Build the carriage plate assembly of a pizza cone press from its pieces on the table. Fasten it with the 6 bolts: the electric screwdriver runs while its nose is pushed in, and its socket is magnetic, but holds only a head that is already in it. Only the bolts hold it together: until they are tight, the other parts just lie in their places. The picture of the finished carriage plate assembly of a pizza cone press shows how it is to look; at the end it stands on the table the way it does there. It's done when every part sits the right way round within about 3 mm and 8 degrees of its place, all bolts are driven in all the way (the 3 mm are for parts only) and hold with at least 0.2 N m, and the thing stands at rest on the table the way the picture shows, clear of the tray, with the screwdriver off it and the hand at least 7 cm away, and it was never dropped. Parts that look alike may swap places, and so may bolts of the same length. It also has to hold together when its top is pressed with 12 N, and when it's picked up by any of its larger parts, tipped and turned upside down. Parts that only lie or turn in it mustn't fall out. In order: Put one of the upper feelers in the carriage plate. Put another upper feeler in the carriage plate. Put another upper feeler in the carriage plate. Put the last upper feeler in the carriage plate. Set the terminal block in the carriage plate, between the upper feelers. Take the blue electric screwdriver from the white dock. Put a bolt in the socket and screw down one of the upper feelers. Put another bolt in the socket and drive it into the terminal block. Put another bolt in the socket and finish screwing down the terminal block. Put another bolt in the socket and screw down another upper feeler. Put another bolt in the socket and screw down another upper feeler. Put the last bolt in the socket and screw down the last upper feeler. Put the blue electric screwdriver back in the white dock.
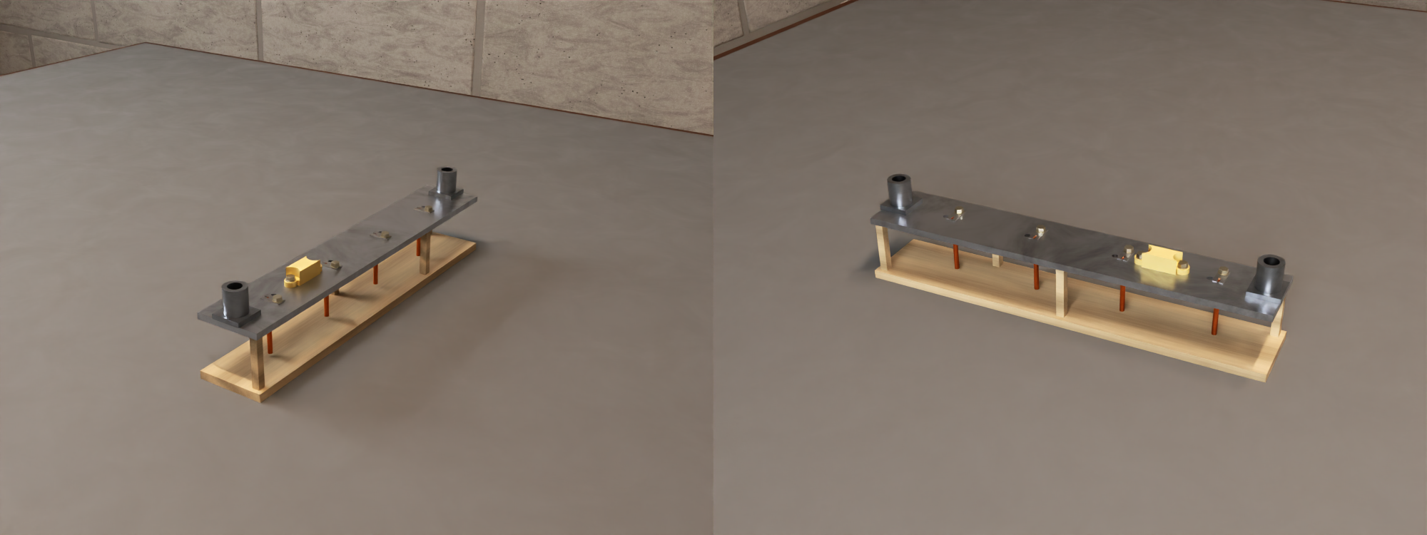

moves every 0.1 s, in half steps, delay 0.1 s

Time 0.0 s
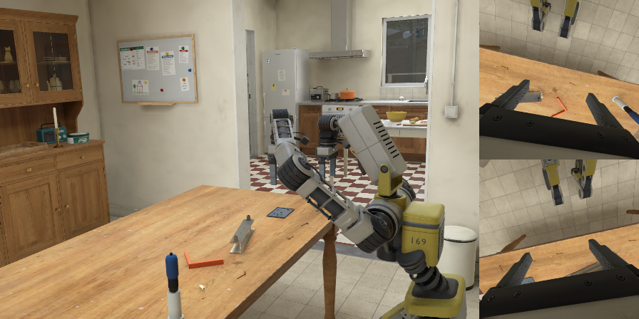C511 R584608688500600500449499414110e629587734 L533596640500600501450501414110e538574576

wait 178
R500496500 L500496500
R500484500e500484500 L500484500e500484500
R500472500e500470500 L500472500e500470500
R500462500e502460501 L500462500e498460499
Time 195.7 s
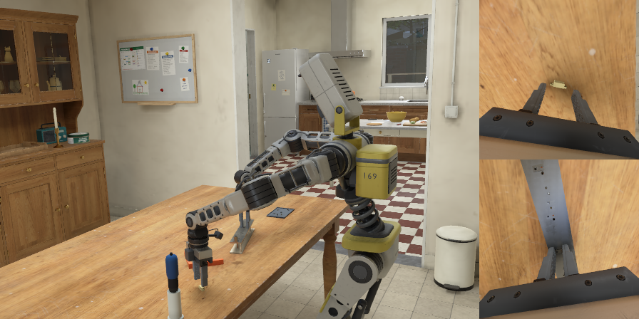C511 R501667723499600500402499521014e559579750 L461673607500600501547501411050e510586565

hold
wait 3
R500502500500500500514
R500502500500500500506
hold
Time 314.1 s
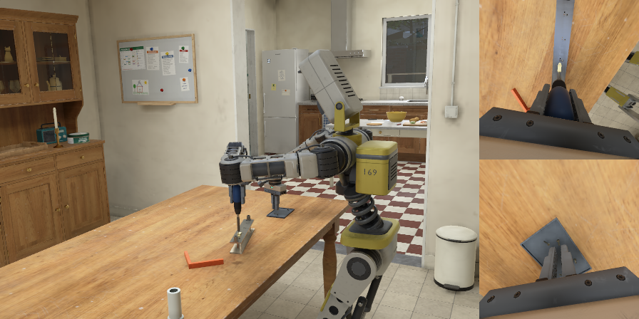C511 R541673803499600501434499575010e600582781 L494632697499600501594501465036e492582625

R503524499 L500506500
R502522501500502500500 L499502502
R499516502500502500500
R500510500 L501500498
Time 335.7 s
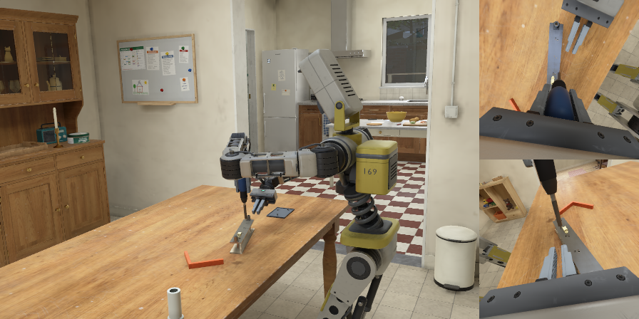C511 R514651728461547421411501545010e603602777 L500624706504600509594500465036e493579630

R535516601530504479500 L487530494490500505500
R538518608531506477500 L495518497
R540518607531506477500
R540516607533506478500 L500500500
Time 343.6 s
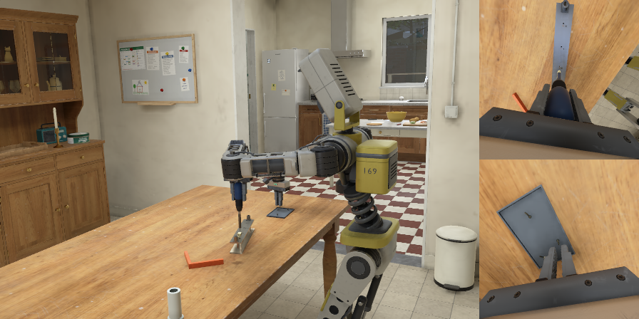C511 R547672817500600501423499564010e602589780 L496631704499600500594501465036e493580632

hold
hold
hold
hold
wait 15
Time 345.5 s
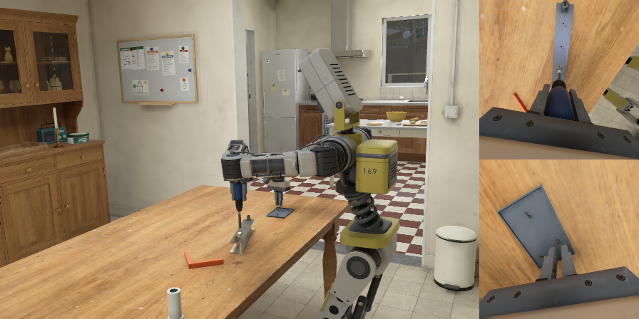C511 R547672817500600501423499564010e602589780 L496631704499600500594501465036e493580632

hold
hold
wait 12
R500504500 L502502501
R500508500 L502510501
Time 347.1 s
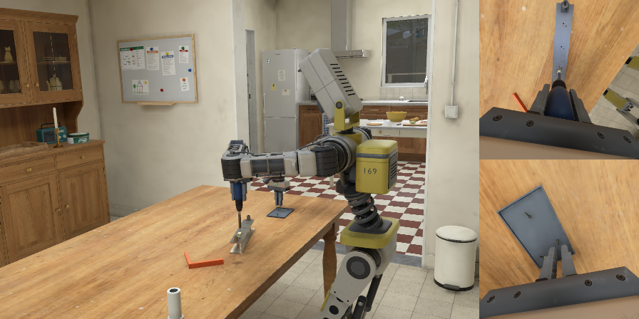C511 R547672817500600501423499564010e602589780 L496631704499600500594501465036e493580632

R500514500500498500500 L502512501
R500520500 L500508500
R499522502 L499504502
R499520502 L497502501
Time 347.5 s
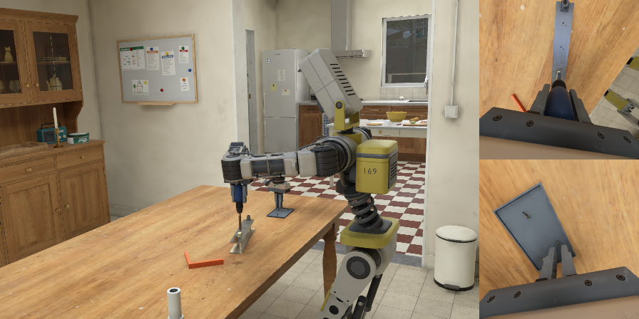C511 R547675817500600501423499563010e601591780 L496633704499600500594501465036e494581633

R500514500 L500500500
R498508499 L502500497
R500504500 L501500498
R500502500500500500489 L501500503
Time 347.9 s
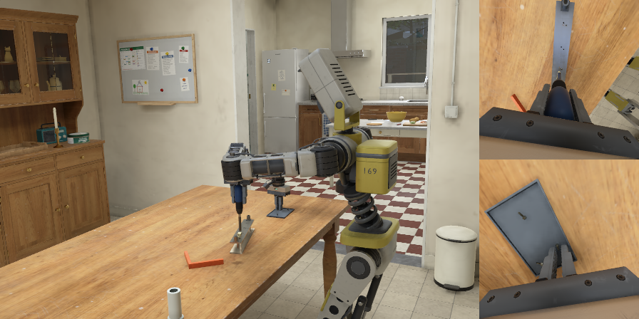C511 R547678818500600501423499563010e599593778 L496634704499600500594501465036e494581632

L498500503
L498498499
R500502500 L501498498
L504498500
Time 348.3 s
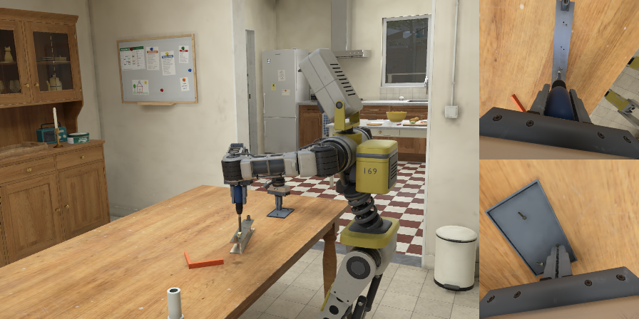C511 R547678818500600501423499563002e599593778 L496635704499600500594501465036e494582633

L502498501
L496498502
L496500502
L500502500
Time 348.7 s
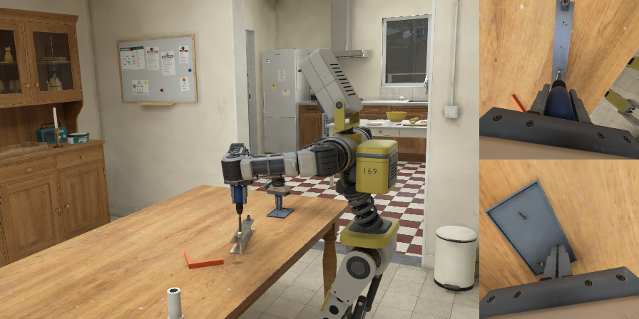C511 R547678818500600501423499563002e599593778 L496635704499600500594501465036e494582633

L501504498
L500504500
hold
L501500498
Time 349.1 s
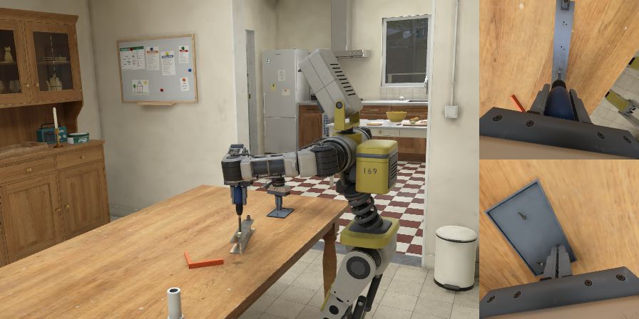C511 R547678818500600501423499563002e599593778 L496636704499600500594501465036e494582633

hold
L501500503
hold
L498498499
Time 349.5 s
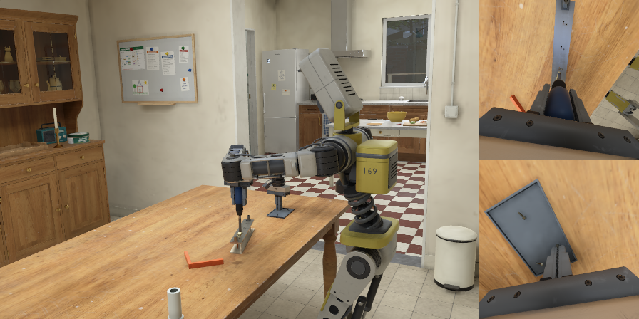C511 R547678818500600501423499563002e599593778 L496636704499600501594501465036e494582633

L499498497
L503500499
hold
L500500500
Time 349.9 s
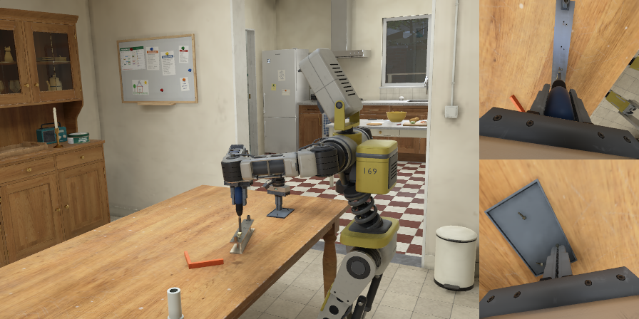C511 R547678818500600501423499563002e599593778 L496636704499600501594501465036e494582632

hold
hold
L500502500
hold
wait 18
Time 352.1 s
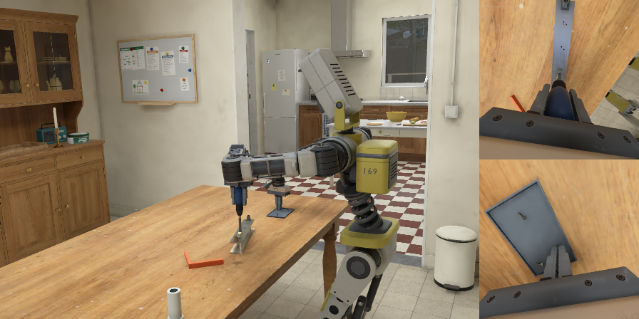C511 R547678818500600501423499563002e599593778 L496636704499600501594501465036e494582632

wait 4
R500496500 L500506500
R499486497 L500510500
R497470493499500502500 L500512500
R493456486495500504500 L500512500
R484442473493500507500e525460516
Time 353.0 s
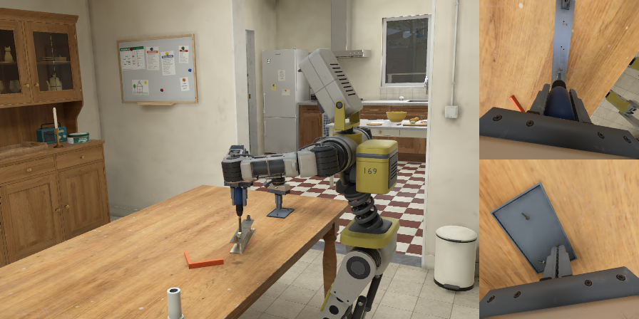C511 R547676817500600501423499563002e601591780 L496637704499600501594501465036e494583632

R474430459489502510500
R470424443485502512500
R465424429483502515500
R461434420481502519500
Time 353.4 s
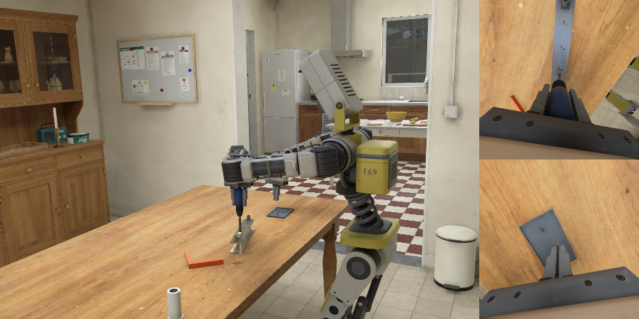C511 R543663810493600495423498564003e607583783 L496637704499600500594501465036e494583633

R456448414478504519500
R452468409477504521500
R450484404476502523500
R451492399473502523500 L499508502
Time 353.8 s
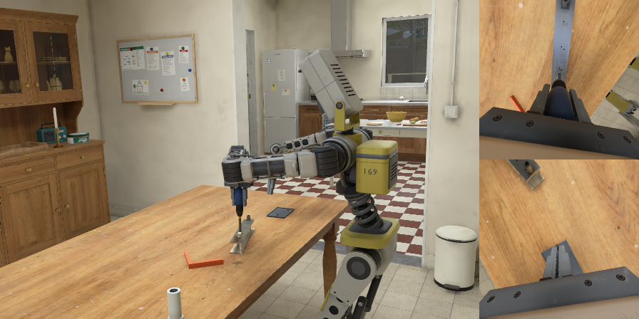C511 R532649790477595479425496566002e612580784 L496637704499600500594501465036e494583633

R448494400473504523500e498514499
R445496400473504523500 L500508500
R445496400473502523500
R447504401475502524500 L500508500
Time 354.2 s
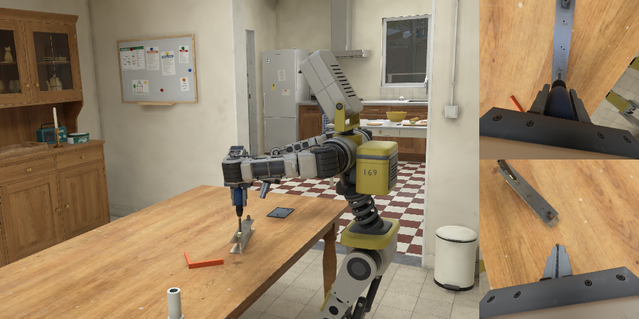C511 R523648771463586465427497569002e612584783 L496637704499600500594501465036e494583633

R448514400475504524500
R450526404474504521500
R453536410477502521500
R462544426479502517500
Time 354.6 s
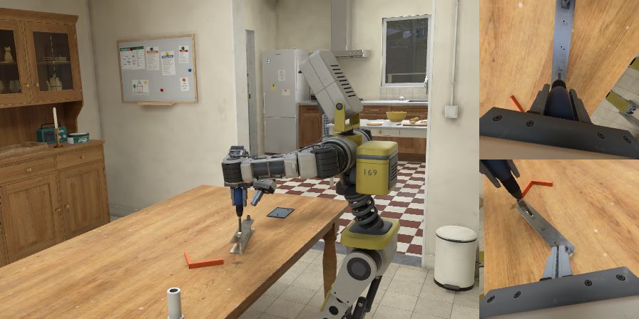C511 R510651747447568449429498571002e607592781 L496637704499600500594501465036e494583633

R470548443483502515500
R478546460488502511500 L500508500
R486540474493500507500
R493532488
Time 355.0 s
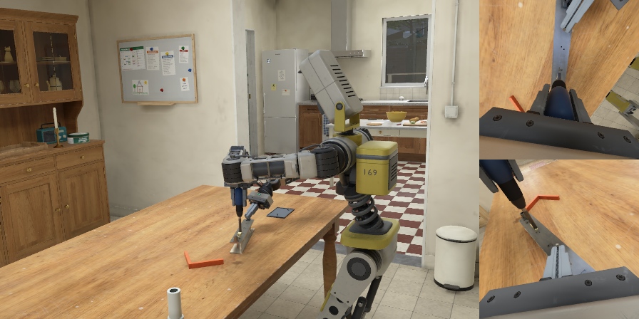C511 R503660733439554442430499572002e603605776 L496637704499600500594501465036e494583633

R497524498 L500510500
R499514502
R499506502
L500510500
